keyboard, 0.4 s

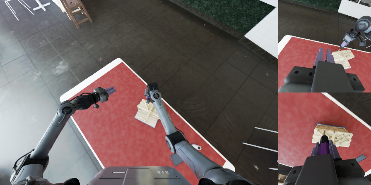R 94 816 273, -1 100 -1, 99 0 -13, 31. L -190 621 264, 60 53 60, 71 0 -71, 13. Base. Head 0 69. Camera 1125, 0 93 36, 100 0 0

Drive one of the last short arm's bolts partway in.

R> a1 f4 s1 x10
